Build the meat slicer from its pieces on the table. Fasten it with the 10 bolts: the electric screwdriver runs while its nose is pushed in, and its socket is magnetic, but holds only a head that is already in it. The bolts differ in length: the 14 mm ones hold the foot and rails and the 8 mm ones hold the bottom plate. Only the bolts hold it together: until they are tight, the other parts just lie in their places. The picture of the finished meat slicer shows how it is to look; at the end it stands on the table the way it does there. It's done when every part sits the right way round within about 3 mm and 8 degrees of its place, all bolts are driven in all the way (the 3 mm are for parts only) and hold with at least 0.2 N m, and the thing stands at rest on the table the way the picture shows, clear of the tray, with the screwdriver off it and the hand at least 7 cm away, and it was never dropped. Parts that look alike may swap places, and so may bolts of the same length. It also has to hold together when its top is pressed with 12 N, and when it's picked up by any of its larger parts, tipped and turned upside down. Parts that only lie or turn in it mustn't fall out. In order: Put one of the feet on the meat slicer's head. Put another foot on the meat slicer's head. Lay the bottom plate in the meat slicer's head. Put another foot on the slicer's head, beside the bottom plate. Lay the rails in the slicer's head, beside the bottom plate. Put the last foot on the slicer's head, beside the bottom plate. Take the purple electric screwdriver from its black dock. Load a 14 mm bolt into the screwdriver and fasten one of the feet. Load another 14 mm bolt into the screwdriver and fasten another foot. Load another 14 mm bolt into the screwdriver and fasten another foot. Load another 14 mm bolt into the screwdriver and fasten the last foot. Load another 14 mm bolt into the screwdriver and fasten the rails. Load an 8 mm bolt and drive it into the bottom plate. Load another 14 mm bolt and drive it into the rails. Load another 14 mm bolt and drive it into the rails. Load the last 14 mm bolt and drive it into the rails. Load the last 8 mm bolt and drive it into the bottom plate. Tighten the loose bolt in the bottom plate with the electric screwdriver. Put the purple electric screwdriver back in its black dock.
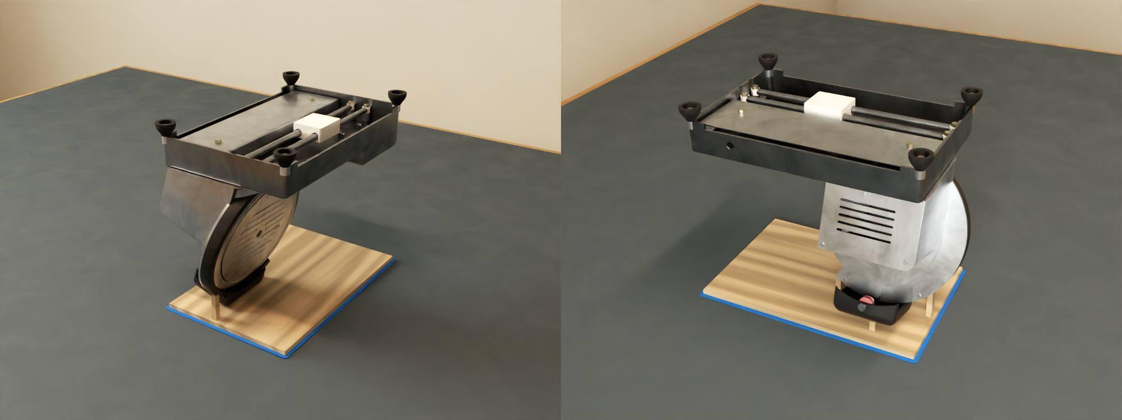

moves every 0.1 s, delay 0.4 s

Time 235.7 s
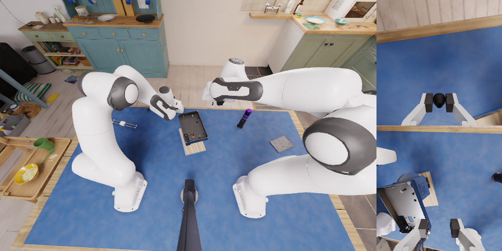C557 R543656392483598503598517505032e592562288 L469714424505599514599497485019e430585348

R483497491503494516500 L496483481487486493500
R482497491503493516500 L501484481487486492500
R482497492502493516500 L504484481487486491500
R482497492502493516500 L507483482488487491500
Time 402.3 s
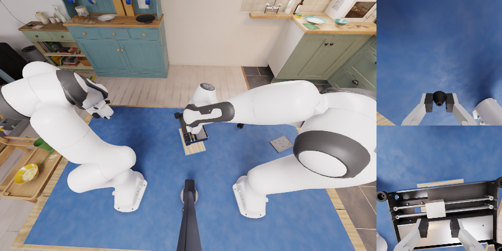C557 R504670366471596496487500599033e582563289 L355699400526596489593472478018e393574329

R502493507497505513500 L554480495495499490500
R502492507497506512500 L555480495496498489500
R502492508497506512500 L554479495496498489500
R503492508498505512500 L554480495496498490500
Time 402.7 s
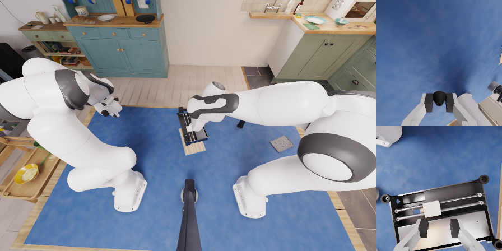C557 R505667369455589497495501600033e584562287 L377691398539591484589459482018e400569323

R503493508498505512500 L554479496495499490500
R502492507498505512500 L555480495495499490500
R502492508497505512500 L554479495496498490500
R502492508497505513500 L554479495496498490500
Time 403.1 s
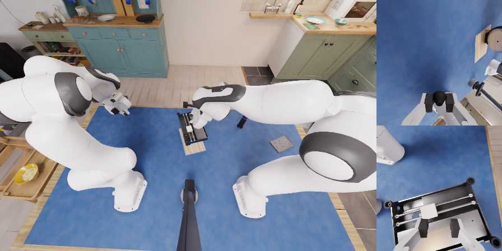C557 R506663372439579498503505600033e586562287 L399683395551583480583446487018e406566317

R501492509497506513500 L554479495496498490500
R500492508498506512500 L554480495495499490500
R500491508498505512500 L554480495495498490500
R499492508498505512500 L554479496496498490500
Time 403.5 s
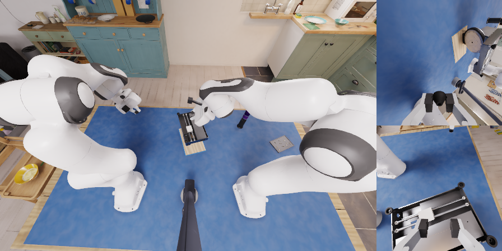C557 R507660375426568500509509599033e587562287 L422674393562575476576435493018e411564311

R498492508497505513500 L554479496496498490500
R496492507497505513500 L554479495496498490500
R495493507498505512500 L554479495496498489500
R494493506498505512500 L554479495496498489500
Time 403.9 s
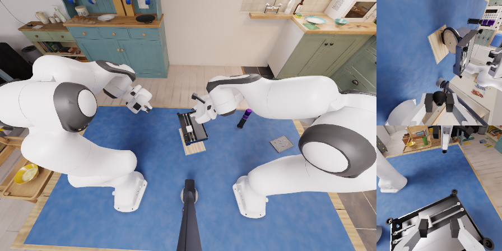C557 R507657378416554504514514598033e588562288 L444666391572564473566425500018e415563307

R492494505498504510500 L553480495496498490500
R489494505499503506500 L553480495496498490500
R486494504500501503500 L549481496496498491500
R486494504 L539485497497498493500
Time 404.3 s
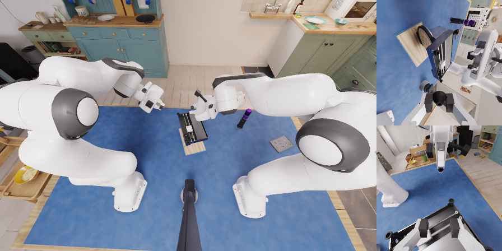C557 R505653381408538509518521596033e588562291 L466657389581552472556417506018e418563305

R489496504 L526490498498498495500
R494498502 L513495499499499497500
hold
hold
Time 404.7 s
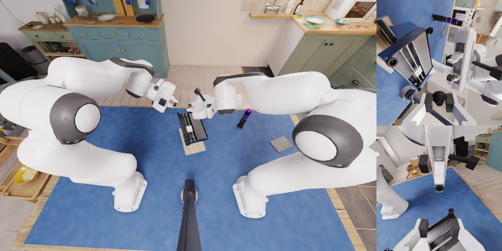C557 R501651384405529513520524595033e587563294 L487649387587539471544411512018e420563304

L500500500
hold
hold
hold
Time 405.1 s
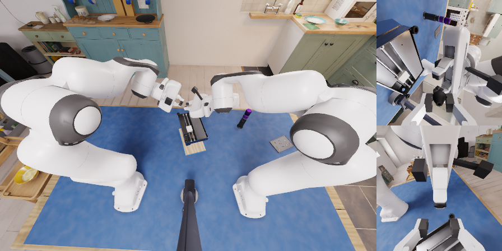C557 R498650384405529513520525595033e586563295 L494646387590535472540409515018e421563304

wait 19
R499499501
R495498503
R491497504
R489496504
R491496503501500500500
R495498501
R497499501500500501482
hold
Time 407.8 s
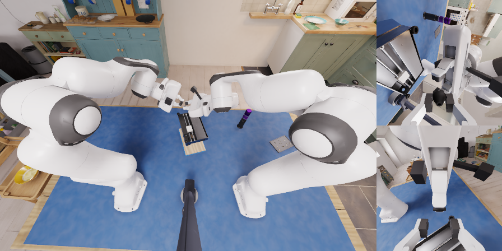C557 R496649385405529513520525595033e585563296 L494646387590535472540409515018e421563304

R500500500500500500500
hold
hold
hold
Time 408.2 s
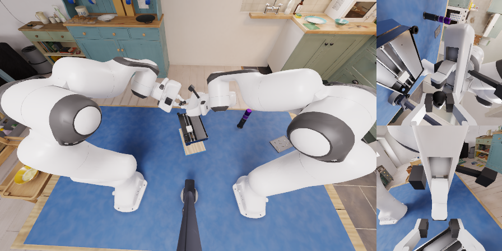C557 R493648386405528513520524595033e585563297 L494646387590535472540409515018e421563304

R500500500500500500495
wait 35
L500500500500500500516
hold
hold
hold
hold
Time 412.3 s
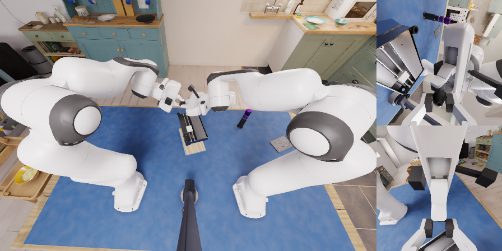C557 R493648386405528513520524595019e584563297 L494646387590535472540409515018e421563304

hold
R504501499 L496499501
R512505496 L489496504
R518507494498499498500 L479492507
R518508493494498493500 L472489509
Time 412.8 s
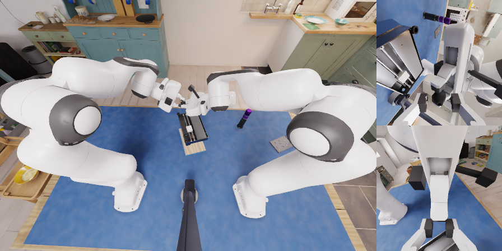C557 R493648386405528513520524595019e584563297 L494646387590535472540409515034e421563304

R516506493490497488500 L465486511
R516507491488496485500 L459484513
R516507490487496485500 L455483514
R515507488487497484500 L455483514
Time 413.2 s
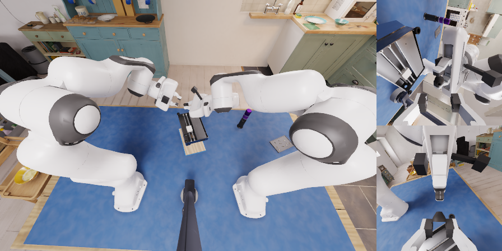C557 R498650384405530511520526595019e586563295 L488644388590535472540409515034e420563304

R514506487488497483500 L459484513
R514505486489497483500 L468488510
R514505485489498483500 L480493506
R514505485489499483500 L491497503
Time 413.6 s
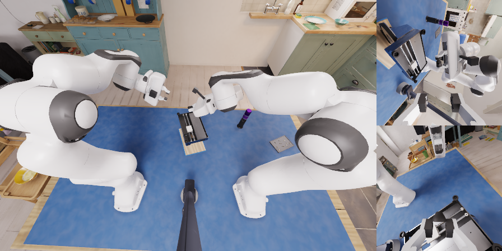C557 R505653381413549500522538590019e587562291 L471638394590535472540409514034e418563303

R513505484489499483500
R513505484489499482500
R513504484490499482500
R513504484490499482500
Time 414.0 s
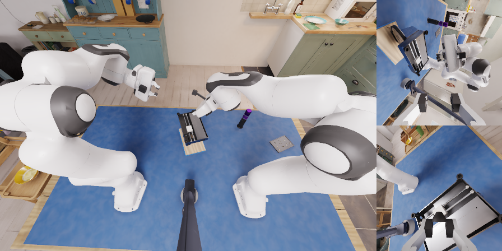C557 R511655375427568488530546583019e589562287 L459633397590535472540409515034e415563305

R512504483490499482500
R512504483491500481500
R512503483492500481500
R512503483492500481500
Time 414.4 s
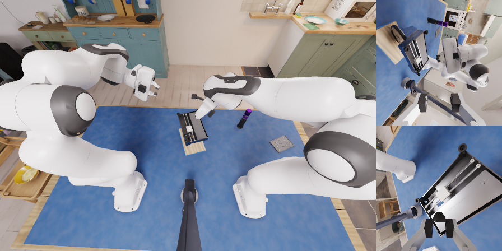C557 R517657368446581477542550576019e589562283 L459633397590535472540409515034e415563305

R511505483493500481500
R511506483493500480500
R511506484494501480500
R511507484494501480500
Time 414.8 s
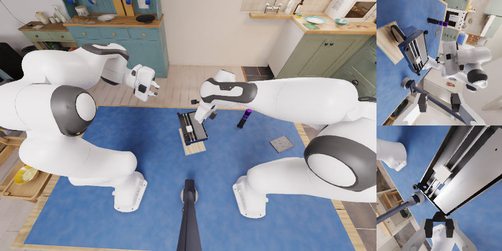C557 R522659361468589467555546570019e588562282 L459633397590535472540409515034e415563305

R511508484495500480500
R511510485495500480500
R510511487496500480500
R509513489497500480500
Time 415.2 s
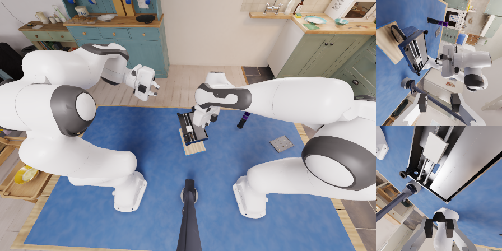C557 R527661355493591459568534565019e587562282 L459633397590535472540409515034e415563305

R507515491498500480500
R505515494498500482500
R503516496498500486500
R501516499499500492500
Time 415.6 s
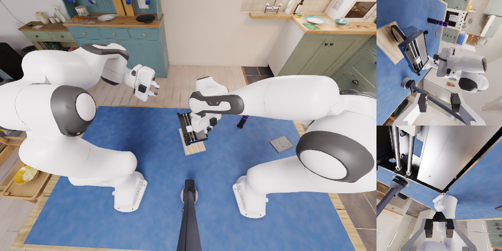C557 R532665349518587454576517562019e585562287 L459633397589535472540409515034e415563305

R500513499500500496500
R499507499500500499500
hold
hold
